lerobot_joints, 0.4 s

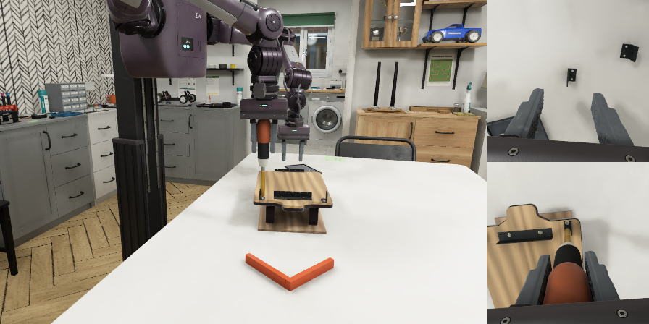R joints 107 45 -125 100 -65 8 35, 485 -248 215, 0 0 -100, -95 -31 0, 34. L joints 84 38 -117 96 -59 -8 -100, 442 181 92, 0 0 -100, -92 -39 0, 50. Torso joints 818. Base. Camera 778 -1045 395, -39 89 -25, 92 40 1
{"right_j1.pos": 107.5, "right_j2.pos": 45.2, "right_j3.pos": -125.3, "right_j4.pos": 100.4, "right_j5.pos": -65.4, "right_j6.pos": 7.7, "right_j7.pos": 34.9, "right_grip.pos": 31, "left_j1.pos": 83.8, "left_j2.pos": 37.6, "left_j3.pos": -117.3, "left_j4.pos": 96.3, "left_j5.pos": -59.4, "left_j6.pos": -8.3, "left_j7.pos": -99.7, "left_grip.pos": 45, "t1.pos": 817.8, "forward.pos": 0.0, "left.pos": 0.0, "turn_left.pos": 0.0}

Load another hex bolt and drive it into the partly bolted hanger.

{"right_j1.pos": 107.4, "right_j2.pos": 45.3, "right_j3.pos": -125.3, "right_j4.pos": 100.3, "right_j5.pos": -65.3, "right_j6.pos": 7.6, "right_j7.pos": 34.9, "right_grip.pos": 0, "left_j1.pos": 83.8, "left_j2.pos": 37.6, "left_j3.pos": -117.3, "left_j4.pos": 96.3, "left_j5.pos": -59.5, "left_j6.pos": -8.3, "left_j7.pos": -99.7, "left_grip.pos": 45, "t1.pos": 817.8, "forward.pos": 0.0, "left.pos": 0.1, "turn_left.pos": 0.0}
